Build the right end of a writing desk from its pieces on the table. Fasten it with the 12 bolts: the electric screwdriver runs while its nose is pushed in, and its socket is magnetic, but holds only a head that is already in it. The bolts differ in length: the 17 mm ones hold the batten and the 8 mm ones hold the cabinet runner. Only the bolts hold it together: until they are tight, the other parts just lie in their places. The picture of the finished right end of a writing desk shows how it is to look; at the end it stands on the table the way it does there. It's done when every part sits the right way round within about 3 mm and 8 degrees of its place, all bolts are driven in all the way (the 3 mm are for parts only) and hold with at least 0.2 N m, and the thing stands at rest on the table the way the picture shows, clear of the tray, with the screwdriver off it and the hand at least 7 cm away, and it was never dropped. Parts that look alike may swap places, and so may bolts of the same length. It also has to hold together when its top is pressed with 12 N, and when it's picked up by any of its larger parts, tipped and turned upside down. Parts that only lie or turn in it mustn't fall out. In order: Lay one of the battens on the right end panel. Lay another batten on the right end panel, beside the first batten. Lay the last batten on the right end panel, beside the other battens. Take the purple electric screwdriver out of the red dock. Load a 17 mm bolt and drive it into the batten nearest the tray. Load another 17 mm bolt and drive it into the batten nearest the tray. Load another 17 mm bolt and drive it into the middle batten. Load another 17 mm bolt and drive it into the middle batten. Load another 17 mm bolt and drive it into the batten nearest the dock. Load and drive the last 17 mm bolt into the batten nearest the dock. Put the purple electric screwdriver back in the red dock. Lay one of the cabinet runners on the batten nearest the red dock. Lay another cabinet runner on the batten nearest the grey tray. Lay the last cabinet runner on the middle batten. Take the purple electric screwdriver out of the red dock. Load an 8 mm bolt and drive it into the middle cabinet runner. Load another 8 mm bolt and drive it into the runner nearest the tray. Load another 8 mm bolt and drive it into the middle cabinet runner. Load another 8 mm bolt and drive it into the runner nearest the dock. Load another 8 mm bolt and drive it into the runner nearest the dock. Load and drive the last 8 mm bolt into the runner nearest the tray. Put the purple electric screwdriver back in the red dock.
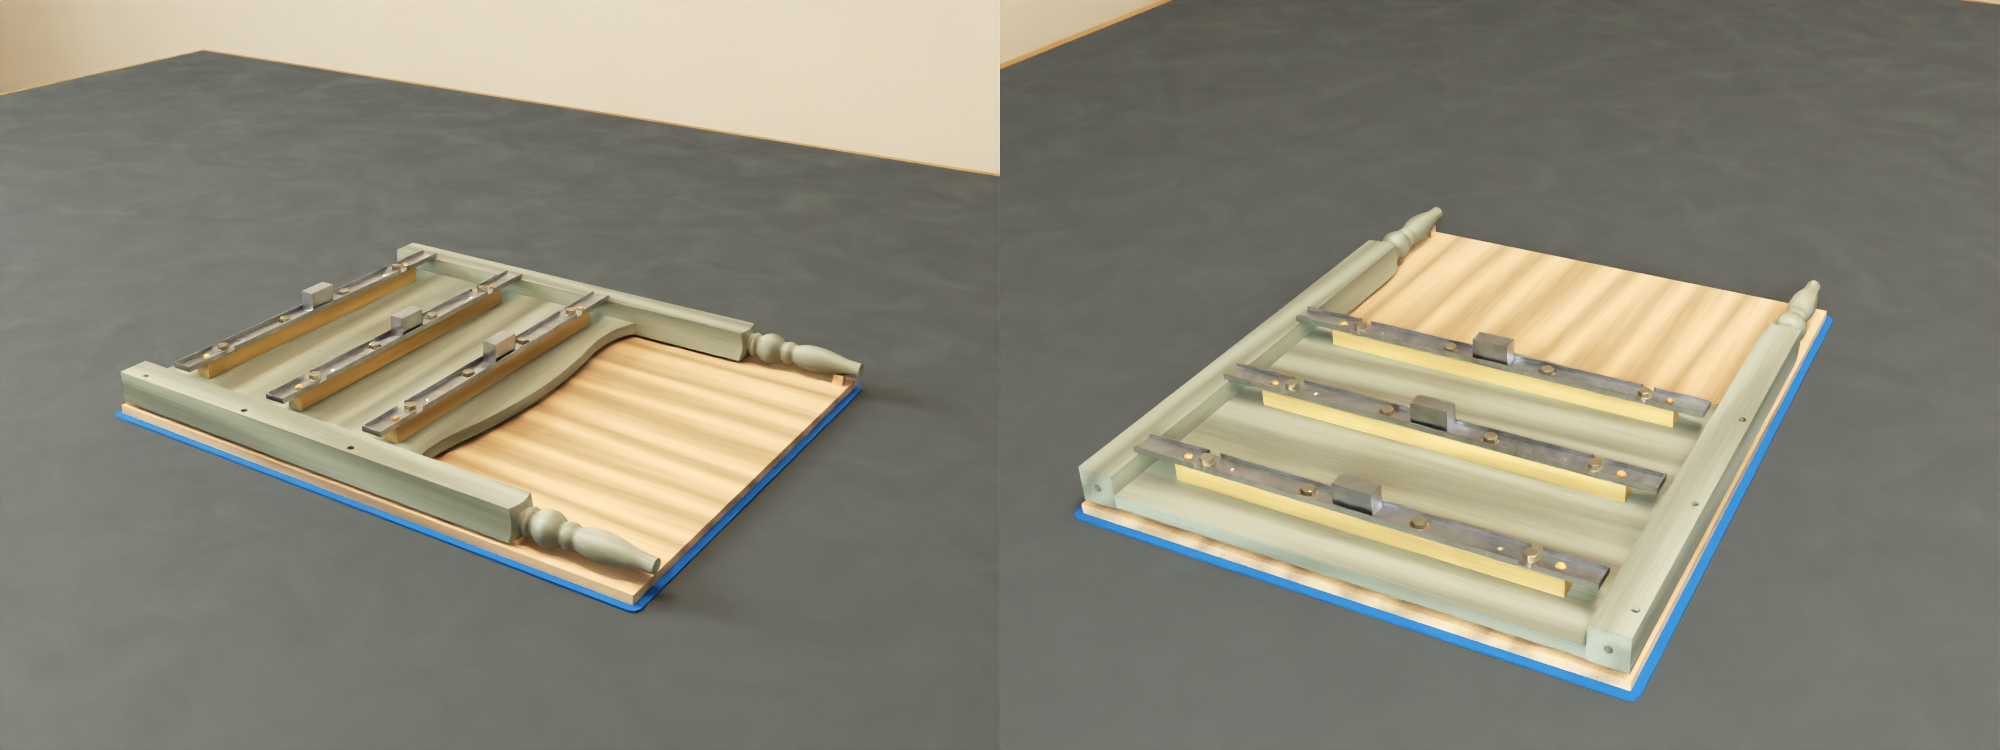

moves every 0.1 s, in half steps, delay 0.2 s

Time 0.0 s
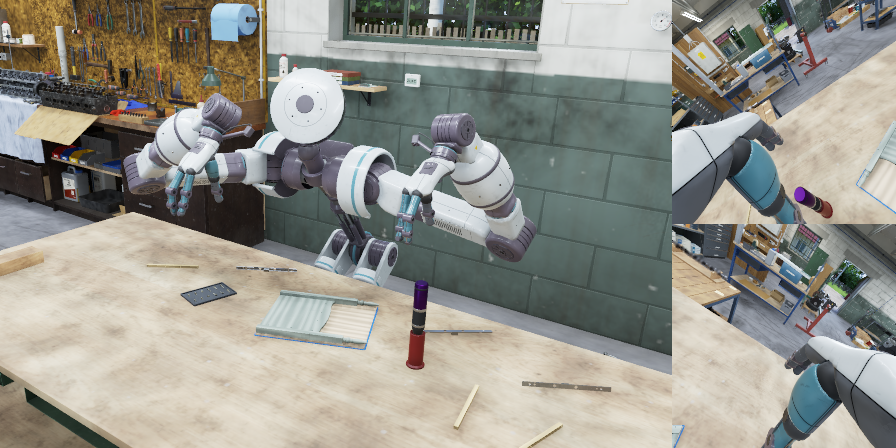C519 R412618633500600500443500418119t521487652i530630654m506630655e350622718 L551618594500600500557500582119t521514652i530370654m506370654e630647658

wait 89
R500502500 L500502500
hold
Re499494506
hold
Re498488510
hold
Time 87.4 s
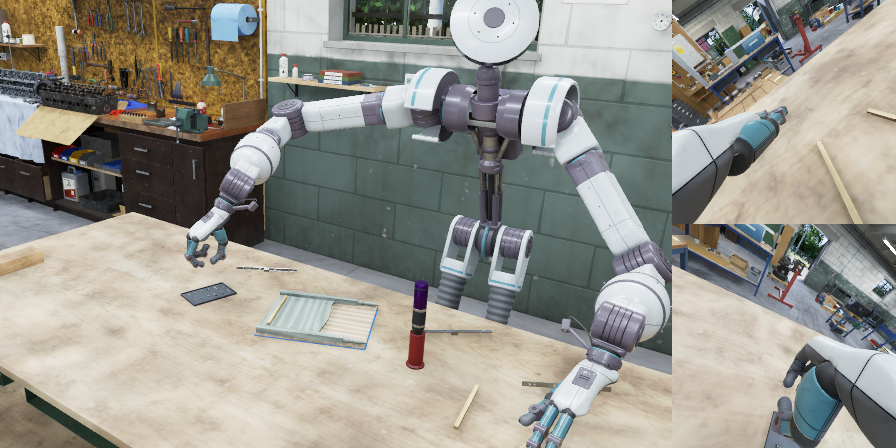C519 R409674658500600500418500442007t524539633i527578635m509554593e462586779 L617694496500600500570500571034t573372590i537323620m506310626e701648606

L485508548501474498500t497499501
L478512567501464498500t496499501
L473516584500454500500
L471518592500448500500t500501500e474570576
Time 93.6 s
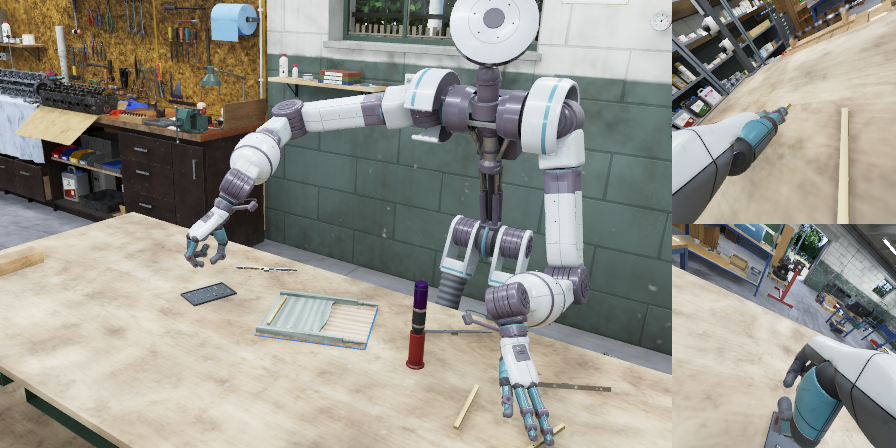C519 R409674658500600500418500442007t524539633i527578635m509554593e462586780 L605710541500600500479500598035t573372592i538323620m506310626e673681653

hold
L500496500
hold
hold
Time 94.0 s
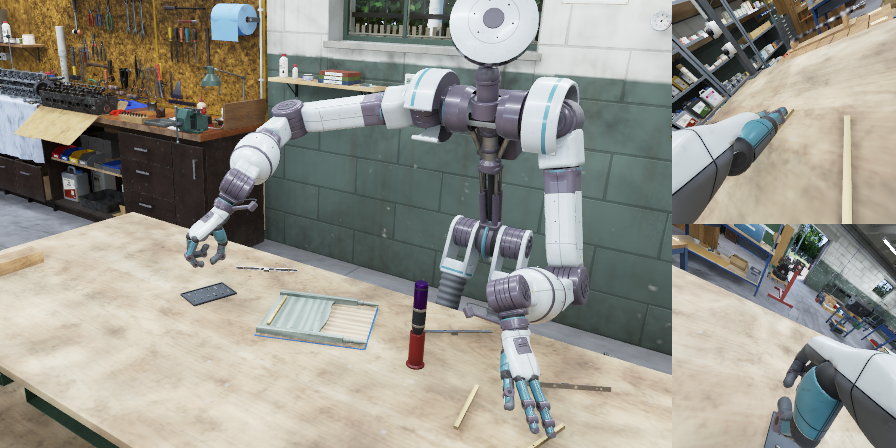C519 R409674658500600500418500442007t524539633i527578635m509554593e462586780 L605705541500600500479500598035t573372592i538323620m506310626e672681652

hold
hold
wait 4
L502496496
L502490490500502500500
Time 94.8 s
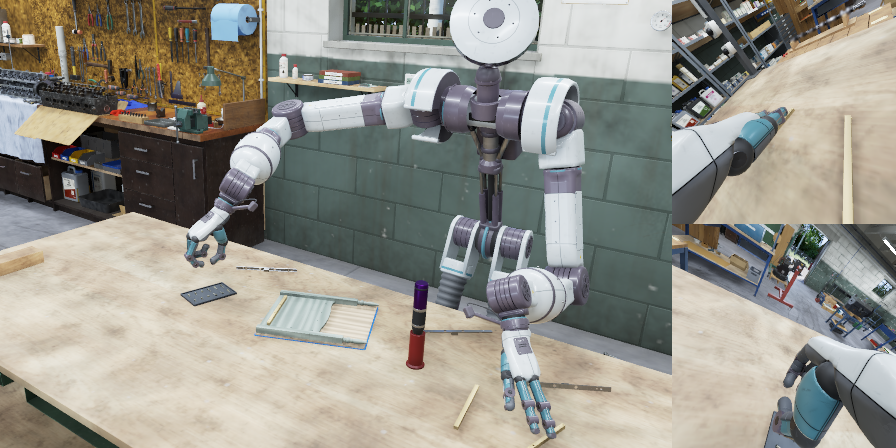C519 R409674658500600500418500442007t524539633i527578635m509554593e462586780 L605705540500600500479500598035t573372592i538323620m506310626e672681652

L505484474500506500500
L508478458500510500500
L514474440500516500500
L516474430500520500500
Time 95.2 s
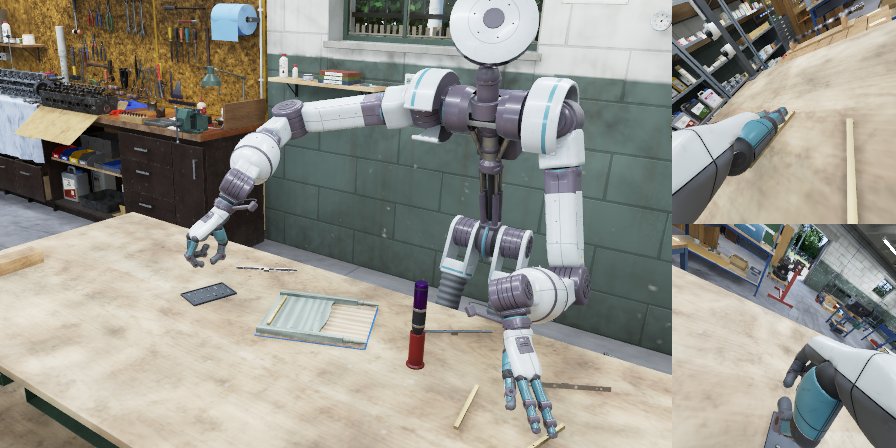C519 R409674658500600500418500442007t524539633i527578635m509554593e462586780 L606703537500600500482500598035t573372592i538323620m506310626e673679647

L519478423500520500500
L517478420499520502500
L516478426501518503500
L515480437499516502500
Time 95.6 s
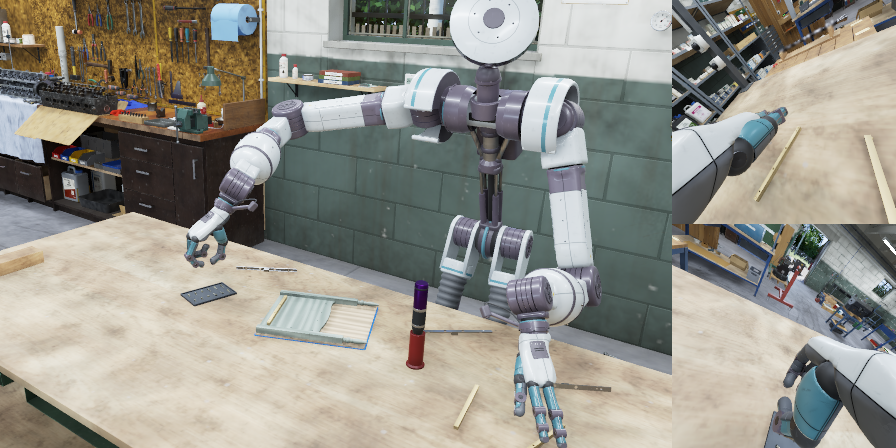C519 R409674658500600500418500442007t524539633i527578635m509554593e462586780 L609698522501600501495499600035t573372592i538323620m506310626e677674634

L511486452499512502500
L507490470499508502500
L505494485
hold
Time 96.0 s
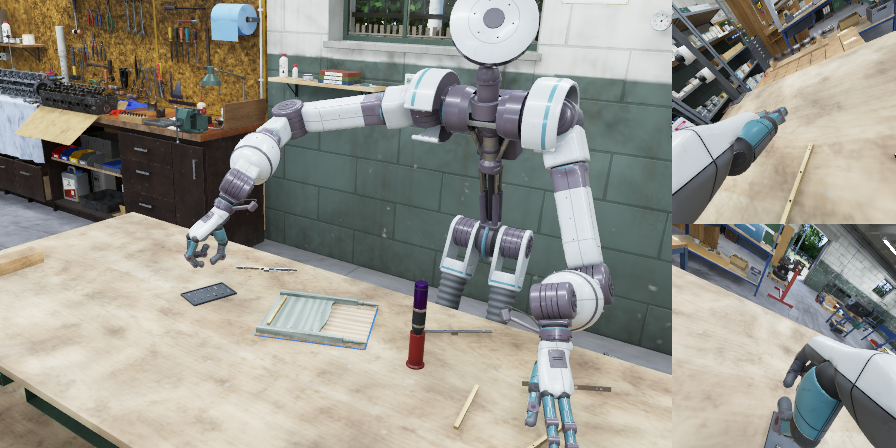C519 R409674658500600500418500442007t524539633i527578635m509554593e462586780 L612694510500600501506499600035t573372592i538323620m506310626e678669626

hold
hold
hold
L498500499500502500500
hold
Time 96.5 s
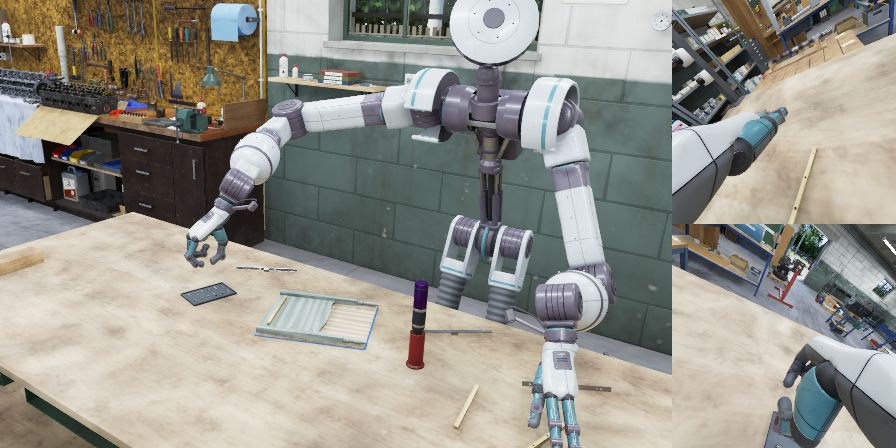C519 R409674658500600500418500442007t524539633i527578635m509554593e462586780 L612694509500600501507499600035t573372592i538323620m506310626e678669626

L500500500
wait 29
Lt502501501i499501502m500501501
Lt521520512i495510512m499523519
Lt526554534i489524522m499581528
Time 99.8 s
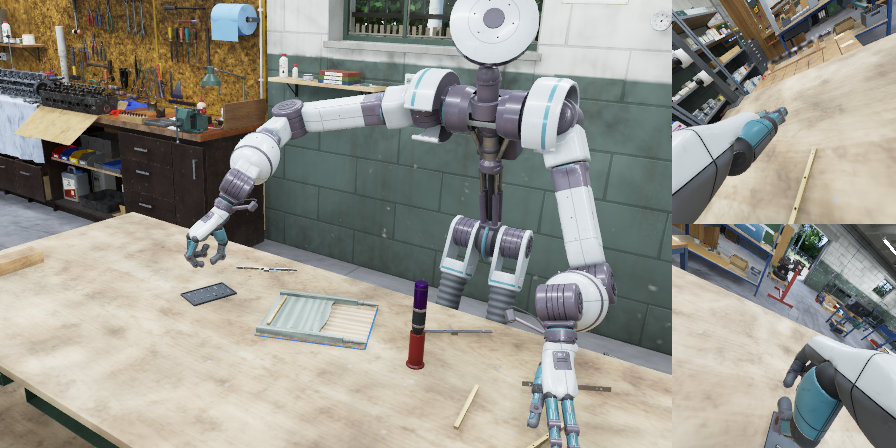C519 R409674658500600500418500442007t524539633i527578635m509554593e462586780 L612694509500600501508499600035t573372592i538323620m506311626e679669625

Lt505589553i487535526m501623493
Lt454610552i489533521m503608449
Lt426595530i494527513m501557440
Lt438557509i497515506m500512469
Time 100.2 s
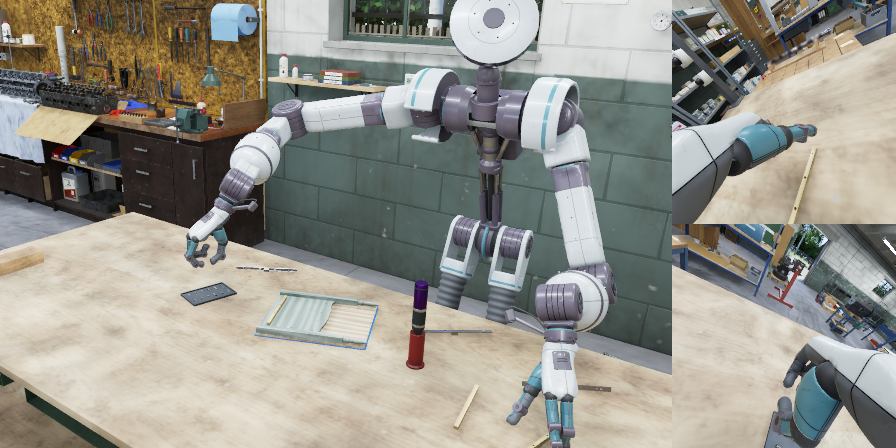C519 R409674658500600500418500442007t524539633i527578635m509554593e462586780 L612694509500600501508499600039t586454644i525356647m507432628e679669625

Lt468527497m501503491
Lt489510497m501501497
hold
L500500500500498500500t497496501i499502501
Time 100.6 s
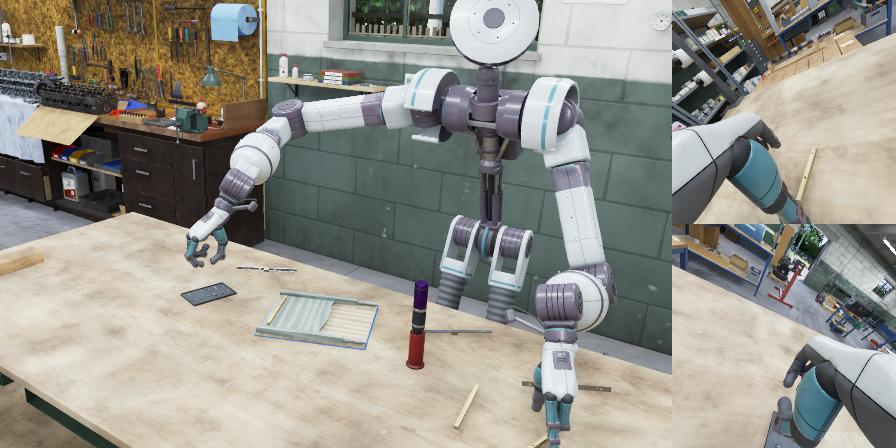C519 R409674658500600500418500442007t524539633i527578635m509554593e462586780 L612694509500600501508499600081t525511653i522375654m508445595e679669625

L500502500500496500500t499491501i500506500
L499502502498494499500t500488501i500509500
L501504503498490499500t500489500i500510500
L500504504498484499500t500490500i500510500
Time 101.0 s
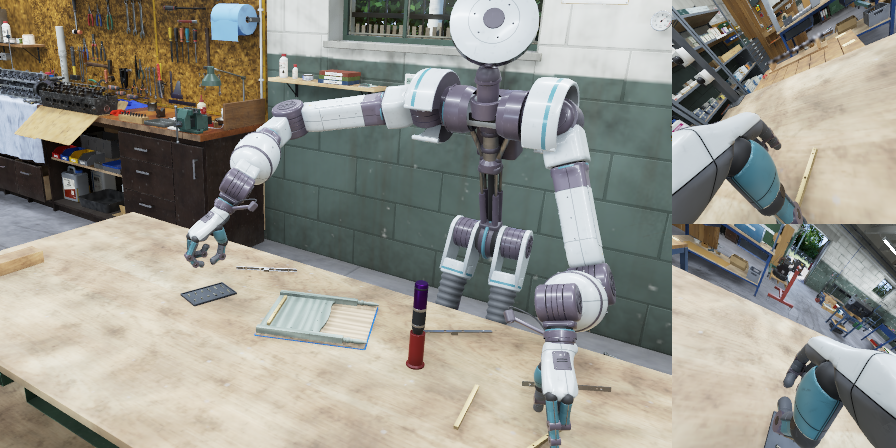C519 R409674658500600500418500442007t524539633i527578635m509554593e462586780 L612694509500600500506500600071t522505654i522381655m509446593e678669626

L500506504498480499500t500490500i500510500e484506506
L498506505498478499500t500489500i500511496
L500508504498476499500t500490496i501511491
L500506504498476499500t501489490i502510486
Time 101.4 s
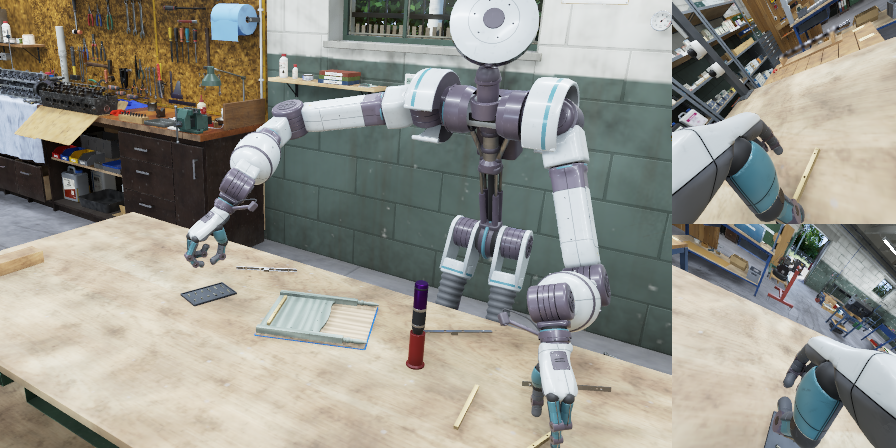C519 R409674658500600500418500442007t524539633i527578635m509554593e462586780 L612695510500600499492501600052t522493653i522394654m509446593e675671628

L500506504498476499500t502490485i503509484
L500506504499476497500t502492485i502509489
L500508504497478497500t501493489i501510495
L499508506497478497500t500492494i501510499
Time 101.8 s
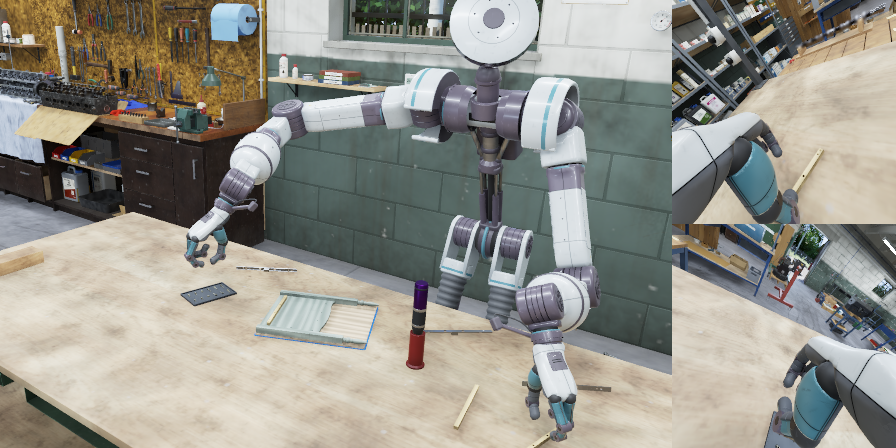C519 R409674658500600500418500442007t524539633i527578635m509554593e462586780 L613696510500600498476502597033t523480642i524407638m509446593e670672629

L501508507498476499500t500490497i501510500
L500506504498476499500t500491499i501505500
L500508504498476499500i500505500
L498508505499478497500t500495500i500503500
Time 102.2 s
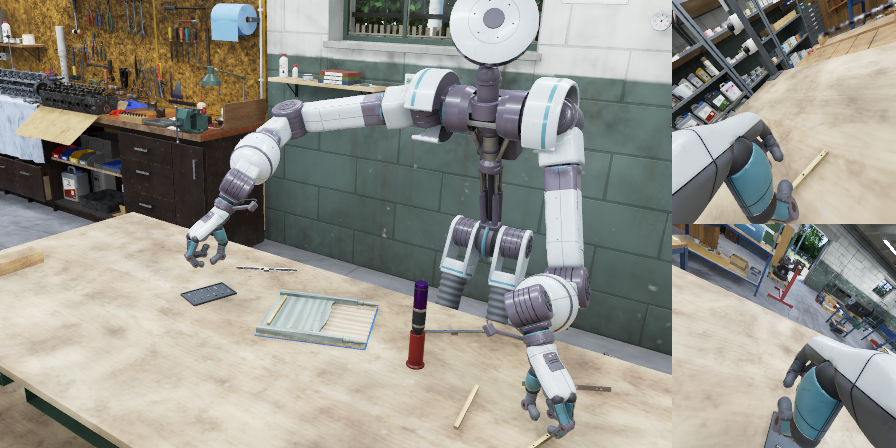C519 R409674658500600500418500442007t524539633i527578635m509554593e462586780 L613698511501600497458504591015t524469633i526420635m509446593e663674631

L498508505499478497500t501500500i500501500
L500506504498476499500t500497498i501507497m500500498
L500508504498476499500t501489495i502514494m500501496e481498498
L500508504497478497500t502481491i504520489e496494489
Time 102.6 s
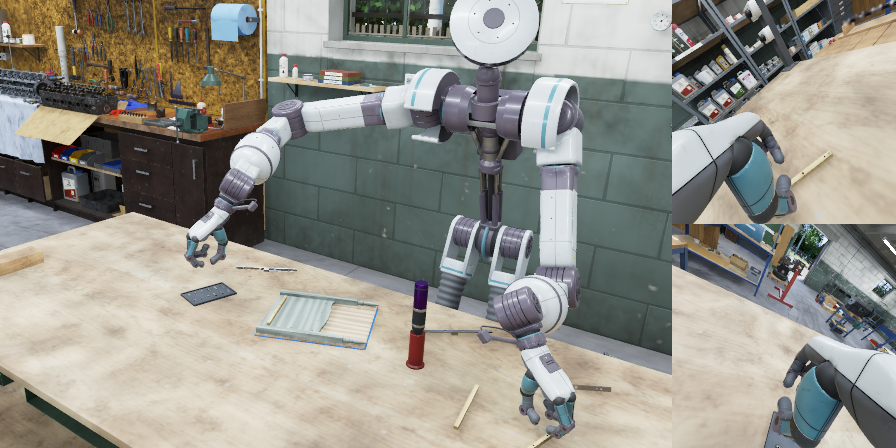C519 R409674658500600500418500442007t524539633i527578635m509554593e462586780 L613699512502600496445505583011t524465633i526422635m509446593e658674632

L500514504497482497500t502484494i503512494m500500496e504494486
L500520504498484499500t499506504i498488505m500499503e504496491
L500526504500490500500t499508505i497486507
L500524504500494500500
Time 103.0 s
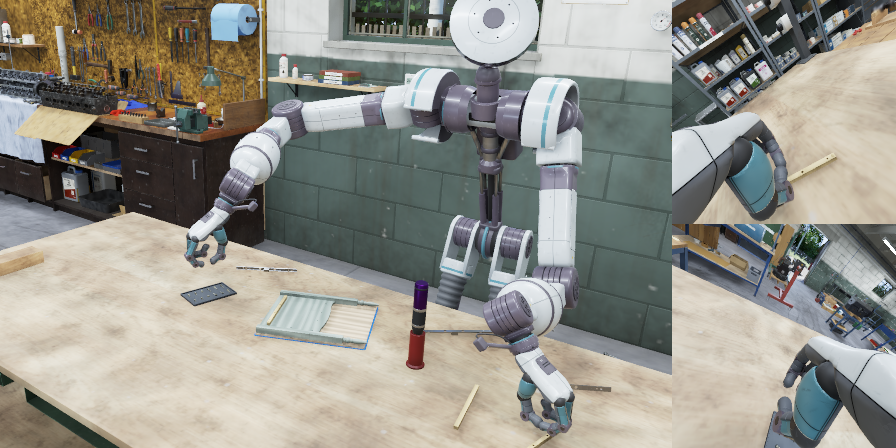C519 R409674658500600500418500442007t524539633i527578635m509554593e462586780 L613703513504600494432507573000t525452629i529435630m509446589e656673630

L498520504
L499514502
L502508501
hold
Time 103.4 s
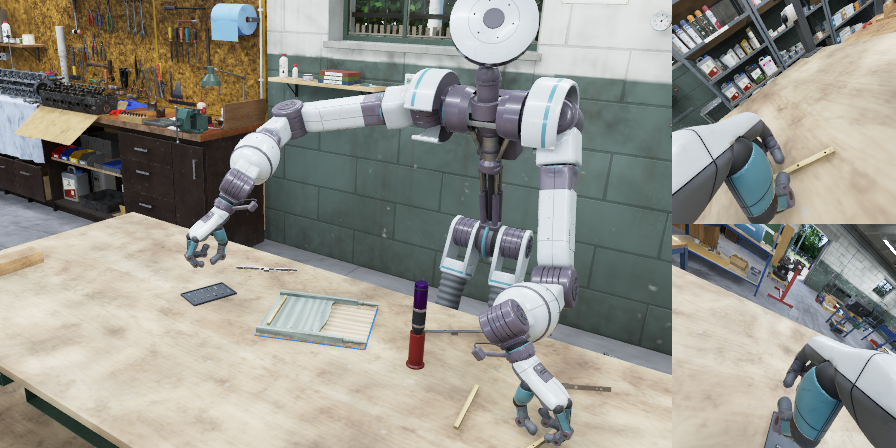C519 R409674658500600500418500442007t524539633i527578635m509554593e462586780 L613707514504600495430507571006t524461633i526422636m509446593e656673631

hold
hold
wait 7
L498504499
L498508499
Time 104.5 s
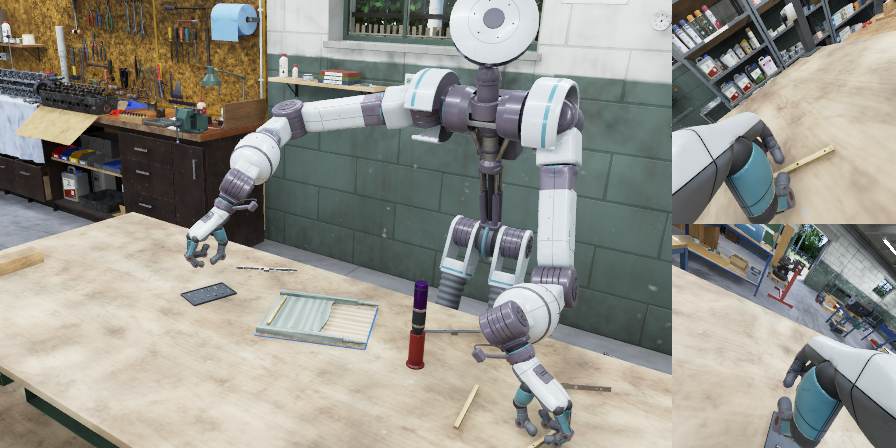C519 R409674658500600500418500442007t524539633i527578635m509554593e462586780 L613707514504600494430507571006t524461633i526422636m509446593e656673632

L500510500
L500510500
hold
hold
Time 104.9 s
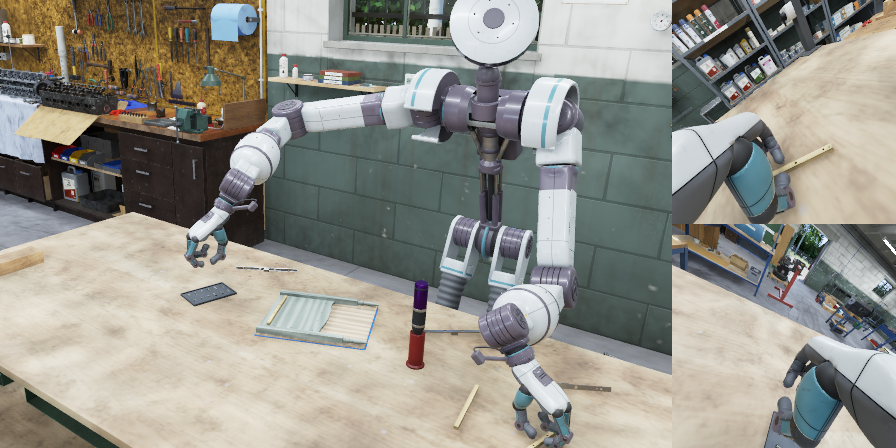C519 R409674658500600500418500442007t524539633i527578635m509554593e462586780 L613709514504600495430507571006t524461633i526422636m509446593e656673632

L500500500
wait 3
L500502500
L499504502
L499504502
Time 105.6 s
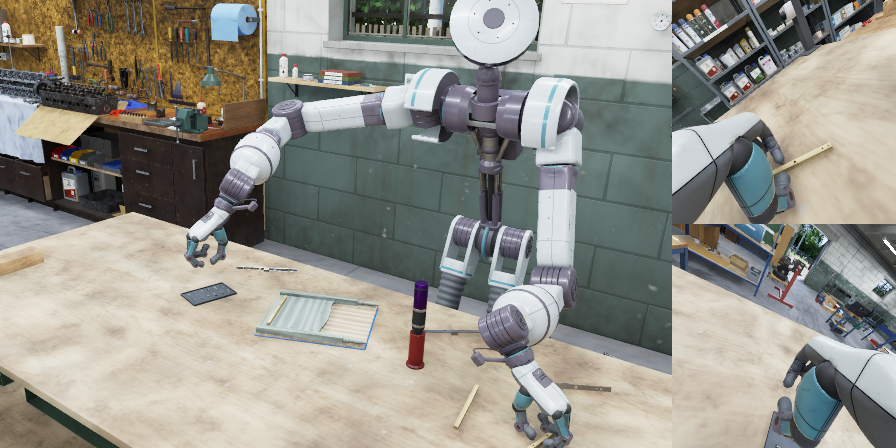C519 R409674658500600500418500442007t524539633i527578635m509554593e462586780 L613709514504600494430507571006t524461633i526422636m509446593e656674632

L500504500
L500504500
L500504500
L500506500
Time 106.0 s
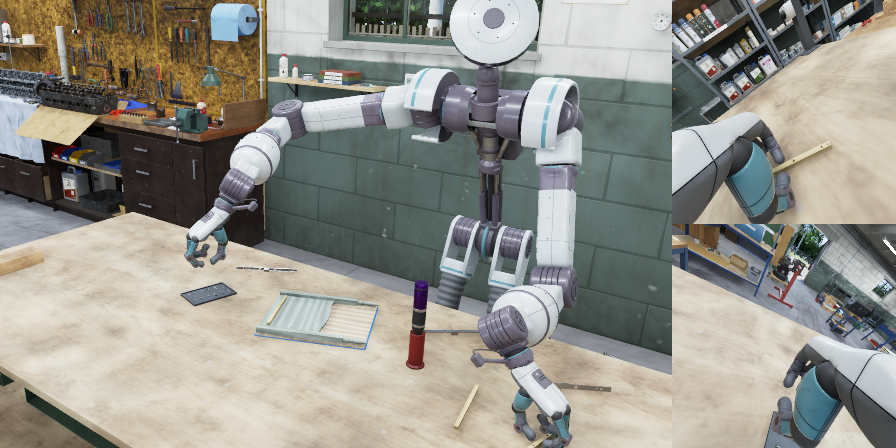C519 R409674658500600500418500442007t524539633i527578635m509554593e462586780 L612710514504600494430507571006t524461633i526422636m509446593e656674632

Lt500497501i501503500
L502504501t500497500i500502499
Lt500495499i500503498m500500497
Lt500496499i500503498m500501496
hold
Lm500500496
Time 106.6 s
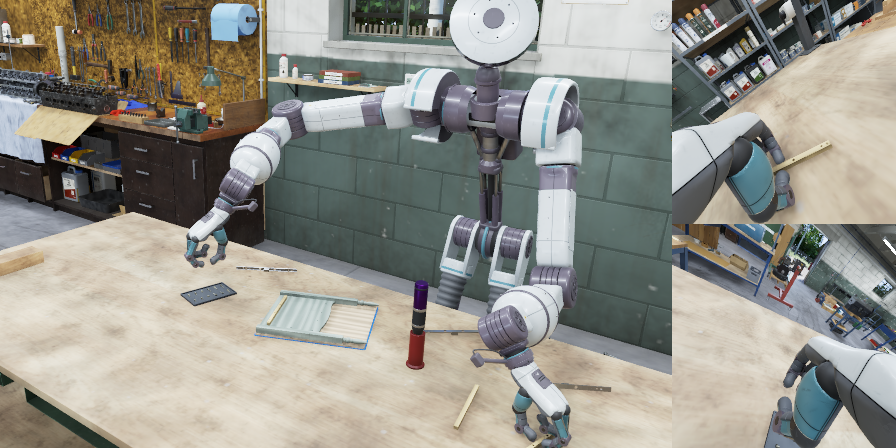C519 R409674658500600500418500442007t524539633i527578635m509554593e462586780 L612710514504600494430507571002t524458632i527425635m509446592e656674632

Lt500499500i500501500m500500496
Lm500500496
L500504500t500499500i500501500m500500496
Lm500500496
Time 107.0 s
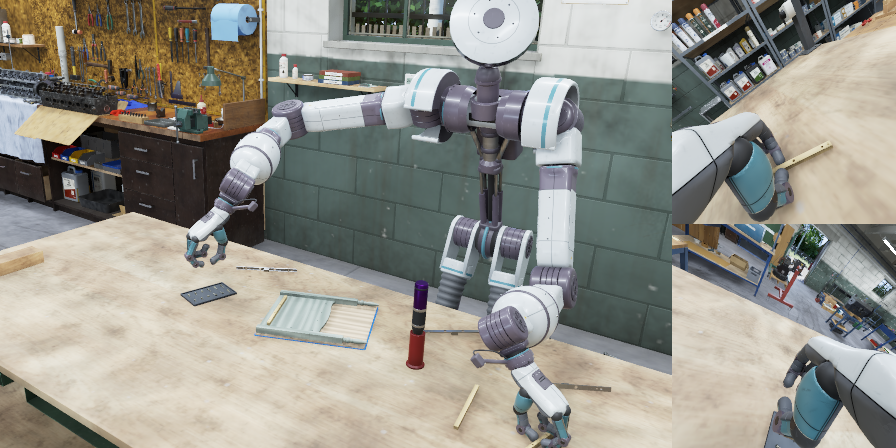C519 R409674658500600500418500442007t524539633i527578635m509554593e462586780 L613711514504600495430507571000t524455631i527427634m509446586e656674632

hold
Lt500500501i500500501m500499498
Lt500499501i500501500
hold
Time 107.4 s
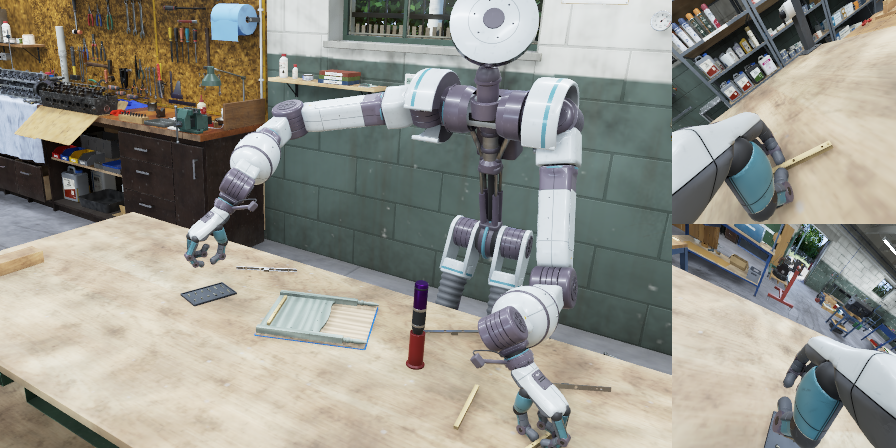C519 R409674658500600500418500442007t524539633i527578635m509554593e462586780 L613711514504600494430507571000t524454631i527427634m509446582e656674632

Lt500498500i500502500m500499499
L501504498
hold
Lm500500499
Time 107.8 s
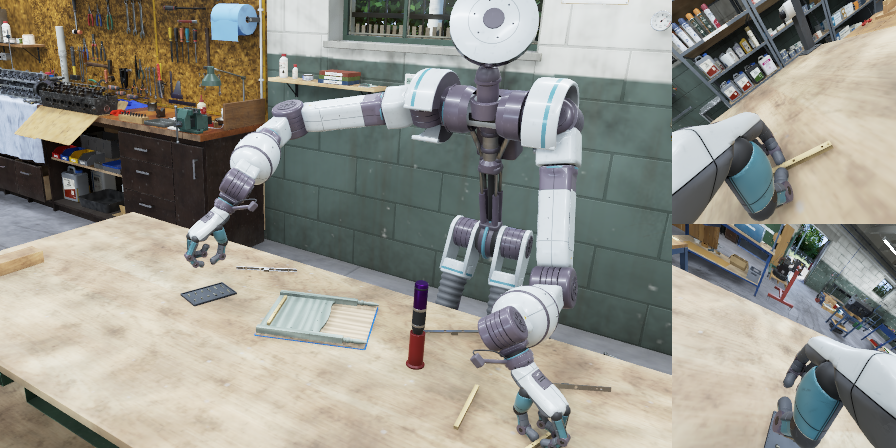C519 R409674658500600500418500442007t524539633i527578635m509554593e462586780 L613711514504600494430507571000t524454632i527428634m509444581e656674632

Li500502500
hold
Lt500498500
Le394512560
hold
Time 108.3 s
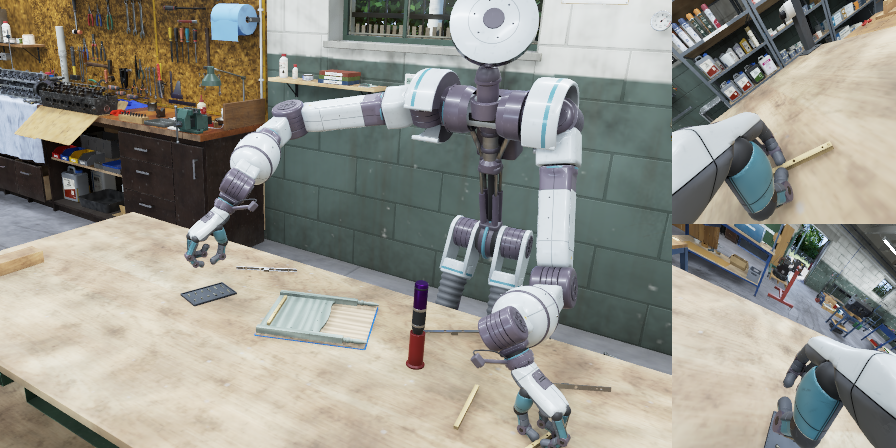C519 R409674658500600500418500442007t524539633i527578635m509554593e462586780 L613711514504600494430507571000t524454632i527429634m509445580e656674632

L495504506t501497500i501503499
L498494505t501497499e497502503
L496480505e518500490
L491456509498504499500t500497499e535498481
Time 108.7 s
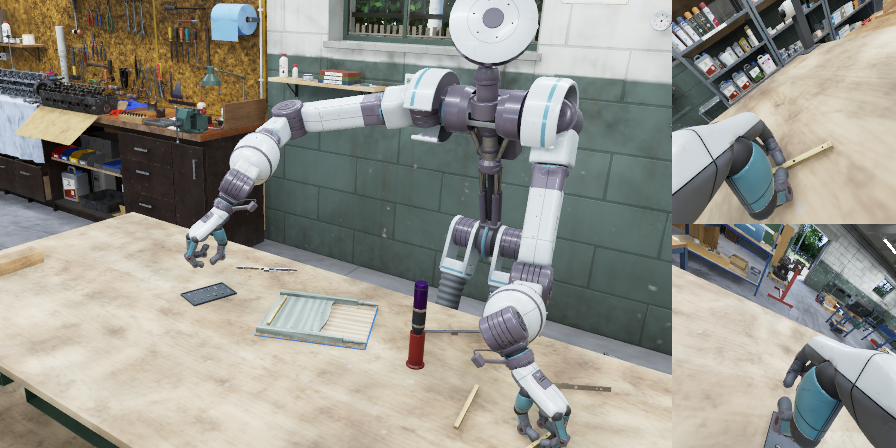C519 R409675658500600500418500442007t524539633i527578635m509554593e462586779 L612710515504600495430507571000t524453633i527428635m509445580e643675639

L481436518498506499500e552496473
L468426532496512500500e564494470
L458420540494518499500e549498485
L453420547493524501500
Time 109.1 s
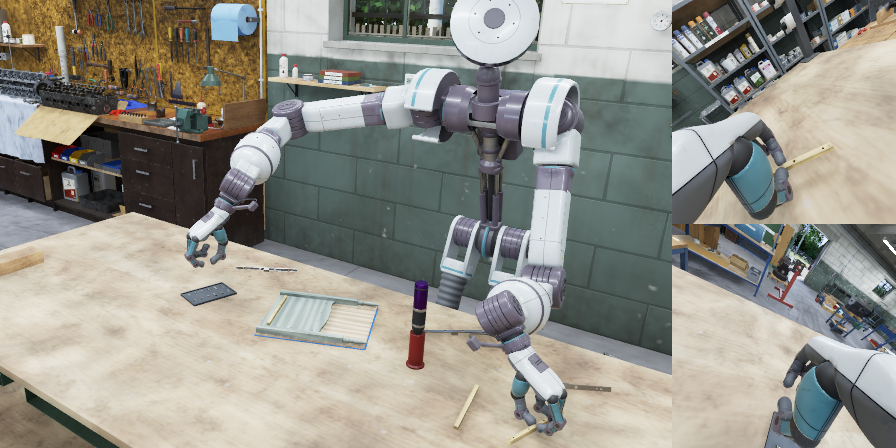C519 R409674658500600500418500442007t524539633i527578635m509554593e462586779 L608698518504600492434509574000t524453633i528429635m509445580e653675635

L449422549491526500500
L450422552489526500500e515504511
L449422554489528500500
L452422553491528500500
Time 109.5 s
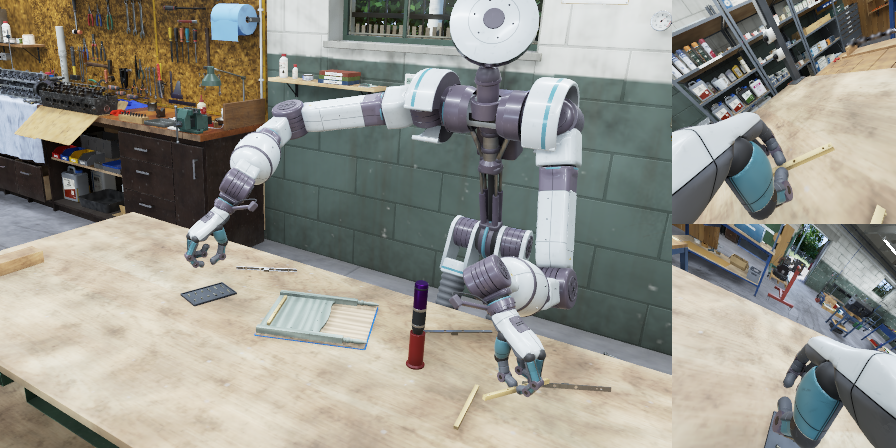C519 R409674658500600500418500442007t524539633i527578635m509554593e462586780 L599683527503599484446515583000t524453633i528429635m509445580e657676636

L451422550491528500500
L448422551488528501500e504498495
L448424551488528501500t501497499
L447428553489528500500
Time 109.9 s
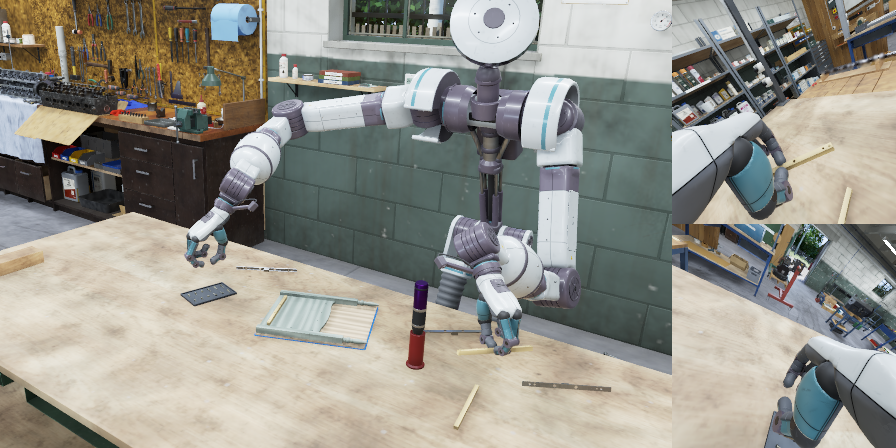C519 R409674658500600500418500442007t524539633i527578635m509554593e462586779 L587665539499597475466523591000t524453633i528429635m509445580e659676637

L444432556492530499500
L440440561495532498500i500504498e492494488
L439450562495534498500
L435458565497536497500
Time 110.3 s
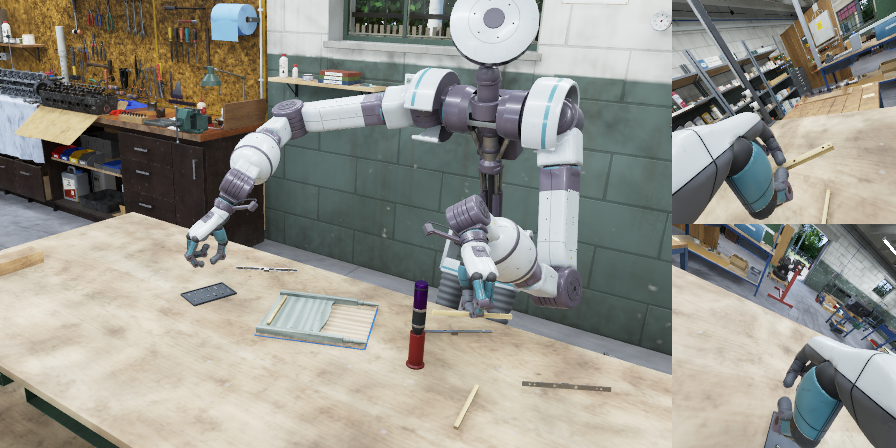C519 R409674658500600500418500442007t524539633i527578635m509554593e462586779 L575650550494595469487530594000t524453633i527429635m509445580e658675635

L432462568500538496500e479496488
L429460569500538496500
L430462572500538496500
L428464571499538497500e470490484
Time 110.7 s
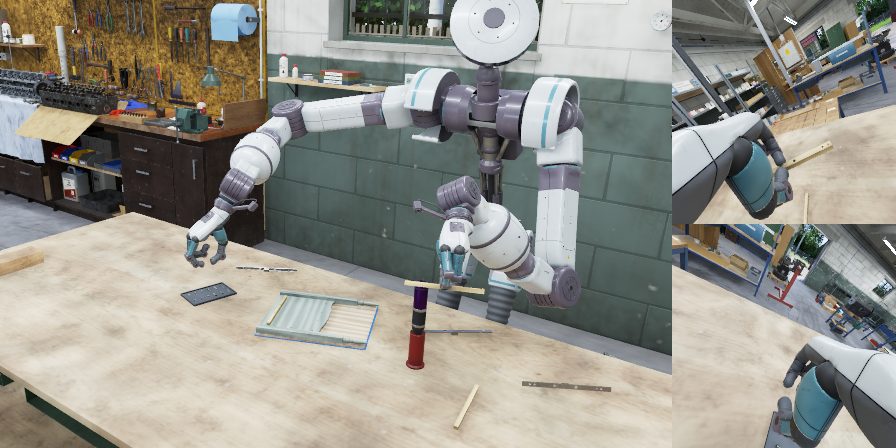C519 R409674658500600500418500442007t524539633i527578635m509554593e462586779 L561642565490594469513532594000t525453633i527429635m509445580e654674633

L429470569499538497500
L430482567500538496500e481484474
L430494567500540496500e496478461
L430510567497540497500e503484469
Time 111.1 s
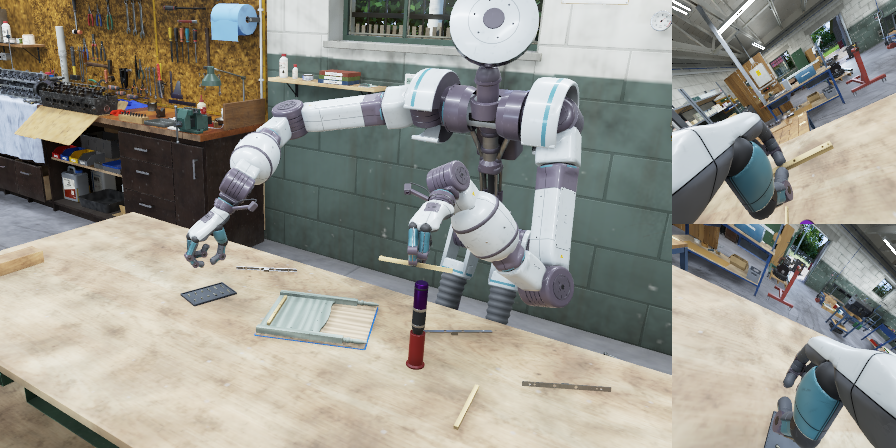C519 R409674658500600500418500442007t524539633i527578635m509554593e462586780 L546636580485594471539533586000t525453633i527429635m509445580e648671629

L431524570499538497500
L428530571499538497500
L428532571499540497500e494500504
L429536569499540497500
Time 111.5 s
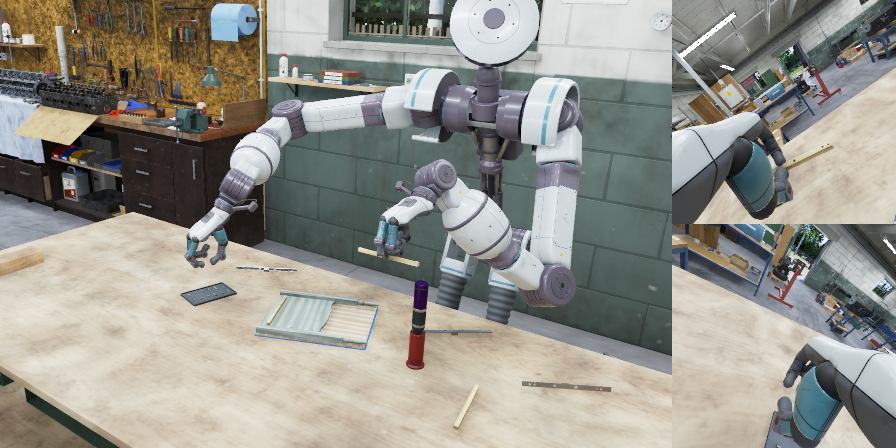C519 R409674658500600500418500442007t524539633i527578635m509554593e462587779 L531640594481595473562533571000t525453633i527429635m509445580e647669626

L430538567499538497500
L431544565502536496500
L432548564502536496500e491484476
L436560559504534495500e496474456
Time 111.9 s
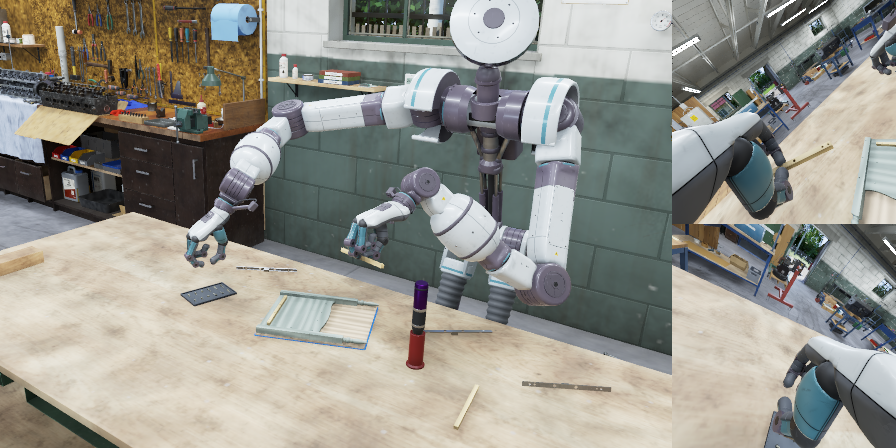C519 R409674658500600500418500442007t524539633i527578635m509554593e462586779 L516648609478595478580531551000t525453633i527429635m509445580e644669626

L442568551506532492500
L446574546509530491500
L445574548509530491500
L445576548509528491500
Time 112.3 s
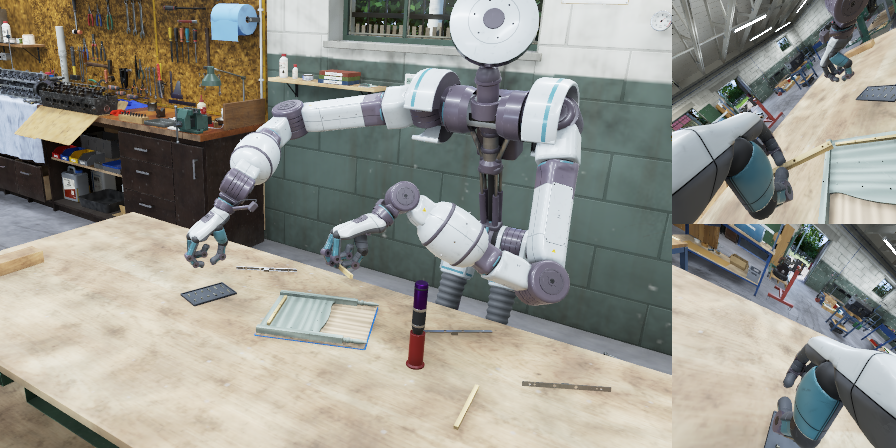C519 R409674658500600500418500442007t524539633i527578635m509554593e462587779 L504661620480597485592524532000t525453633i527429635m509445580e640665621

L445576548509528491500
L445576550509528491500
L445576548506528492500e460488502
L447574549506528492500
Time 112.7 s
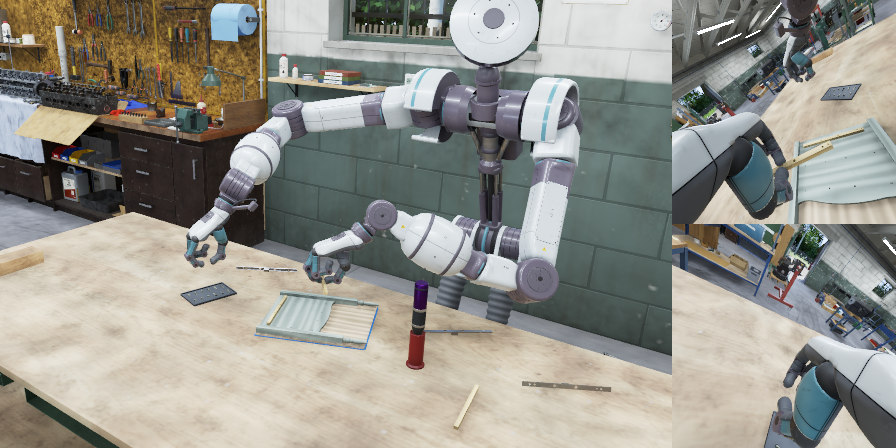C519 R409674658500600500418500442007t524539633i527578635m509554593e462586780 L494675630485599493597516515000t525453633i527429635m509445580e635665622

L451574546506526492500
L457572542508522493500
L464564532504516495500
L475554522503510497500
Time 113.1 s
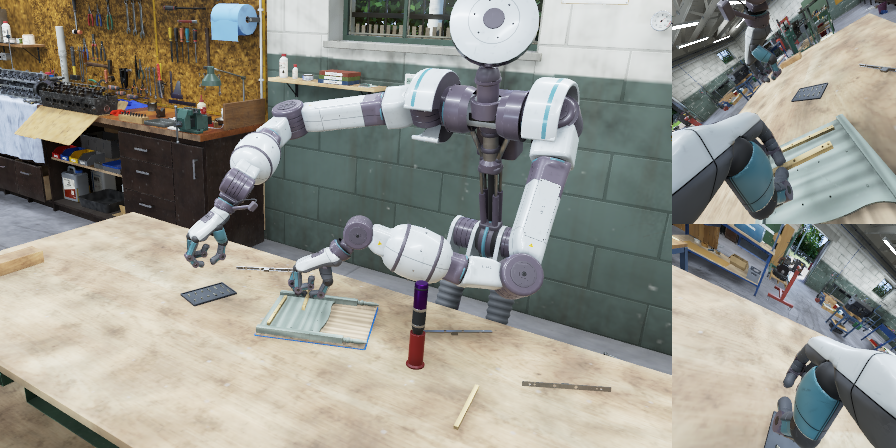C519 R409674658500600500418500442007t524539633i527578635m509554593e462586780 L483693641492600499600508495000t525453633i527429635m509445580e623662624

L483544512
L490528507502502501500
L497518503
hold
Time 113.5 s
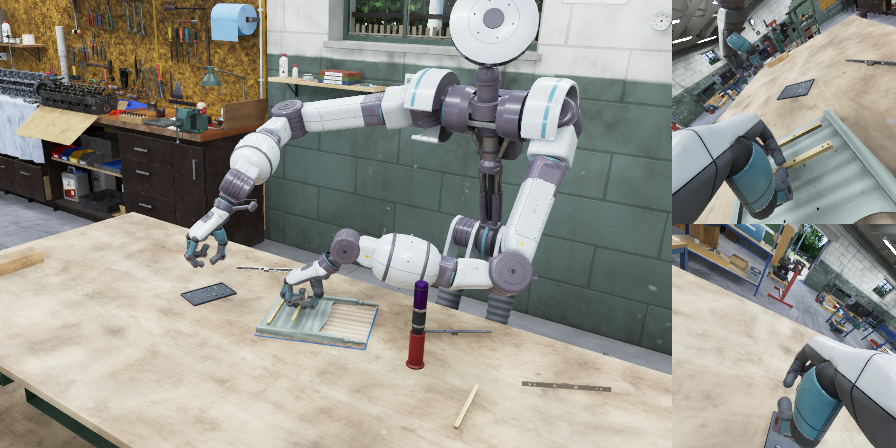C519 R409674658500600500418500442007t524539633i527578635m509554593e462586780 L478702644494600501599506490000t525453633i527429635m509445580e619662626

L500504500
hold
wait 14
L499504502
L498508505
